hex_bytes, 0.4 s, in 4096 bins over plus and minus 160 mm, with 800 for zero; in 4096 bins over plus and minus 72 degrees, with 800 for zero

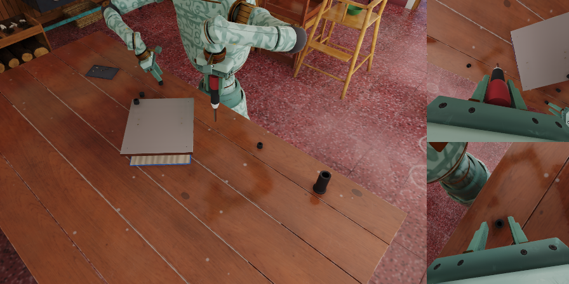R -272 920 1277, 42 91 2, 4 0 -100, 44. L 0 668 850, 0 100 0, -88 0 47, 37. Base. Camera 972, -1 74 67, 100 1 0

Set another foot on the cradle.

7E58088338008008009AA800800800800800800FFF800800800
